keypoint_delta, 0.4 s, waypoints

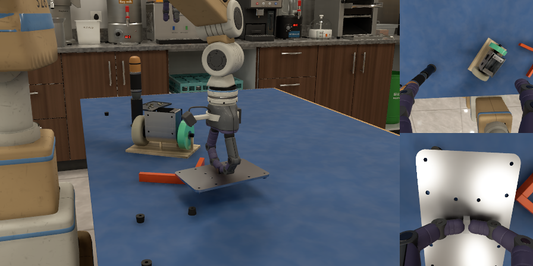R 43 325 842, -1 100 0, -43 0 90, 3, tips 0 -10 130, 0 10 130. L -83 18 1271, 0 100 0, 27 0 -96, 126, tips 0 75 146, 0 -74 147. Base. Camera 1139, 0 27 96, 100 0 0

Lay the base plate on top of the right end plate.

R500499502498499503502499495t500506497i500491495 L500500502 B500564503
